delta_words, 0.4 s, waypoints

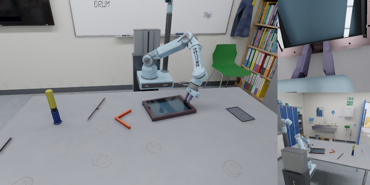R 336 607 1019, -40 91 -13, -30 0 96, 26. Base. Camera 1414, 0 48 88, 100 0 0

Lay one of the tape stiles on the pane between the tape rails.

R left 2 up 12 away 1 B500500500
